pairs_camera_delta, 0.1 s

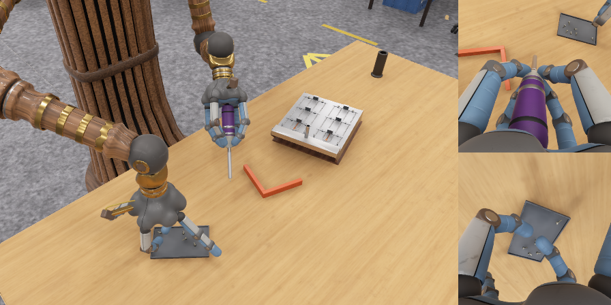R -166 212 982, -1 74 67, 36 -63 69, 13, tips 0 -16 163, 146 0 158, 0 16 163, -146 0 158. L -4 -32 1130, 8 99 -8, -50 -3 -86, 19, tips 0 20 177, 21 0 177, 1 -19 177, -17 0 177. Base. Camera 1630, 0 -74 -68

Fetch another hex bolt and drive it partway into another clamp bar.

R: position x=+8 y=+0 z=+4 rotation rx=+0.0 ry=+11.0 rz=+10.2 grip=+1 thumb thumb_x=+0 thumb_y=+0 thumb_z=+0 index index_x=+1 index_y=+0 index_z=+0 middle middle_x=+0 middle_y=+0 middle_z=-1 ring ring_x=+0 ring_y=+0 ring_z=+0 | L: position x=+38 y=-35 z=+0 rotation rx=+5.6 ry=+2.5 rz=+0.3 grip=-15 thumb thumb_x=+3 thumb_y=-17 thumb_z=-10 index index_x=-33 index_y=+2 index_z=-22 middle middle_x=+2 middle_y=+25 middle_z=-16 ring ring_x=+19 ring_y=-2 ring_z=-12 | base forward=+0 left=+0 turn_left=+0.0
